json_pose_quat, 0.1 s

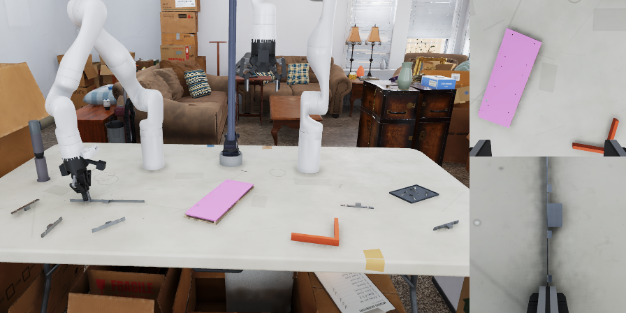R 414 -475 28, -1 14 -99, 100 2 -1, 0. L 356 120 391, 0 0 -100, 0 100 0, 85. Camera 1581 91 585, -94 -4 -33, -5 100 0
{"right": {"position": [0.414, -0.475, 0.028], "rotation": [0.054, -0.697, -0.714, -0.048], "gripper": 0.000}, "left": {"position": [0.356, 0.120, 0.391], "rotation": [0.001, 0.000, 1.000, -0.001], "gripper": 0.085}}

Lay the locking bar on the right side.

{"right": {"position": [0.414, -0.476, 0.034]}, "left": {"position": [0.357, 0.121, 0.390], "rotation": [0.001, -0.008, 1.000, -0.006], "gripper": 0.045}}
